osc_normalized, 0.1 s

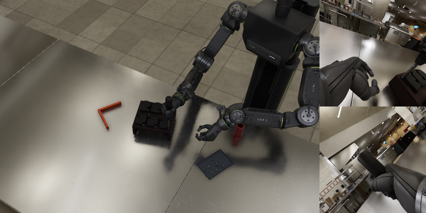R 727 -62 239, 64 77 3, 76 -64 13, 0, tips 30 55 85, 16 30 60, 4 28 60, -7 25 56, -18 25 53. L 625 16 104, 28 -80 -53, -89 -42 17, 3, tips 15 -28 91, 15 -51 92, 5 -37 62, -8 -34 55, -17 -32 50. Base. Camera 1361 515 1326, -45 -46 -76, -71 71 0

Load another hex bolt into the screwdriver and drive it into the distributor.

[-0.002, 0.003, 0.001, 0.012, -0.007, 0.000, 1.00, 0.000, 0.000, 0.000, 0.000, 0.000, 0.000, 0.000, 0.000, 0.000, 0.000, 0.000, 0.000, 0.000, 0.000, 0.000, 0.000, 0.000, 0.000, 0.000, 0.000, 0.000, 0.93, 0.000, 0.000, 0.000, 0.000, 0.000, 0.000, 0.000, 0.000, 0.000, 0.000, 0.000, 0.000, 0.000, 0.000, 0.000, 0.000, 0.000, 0.000]
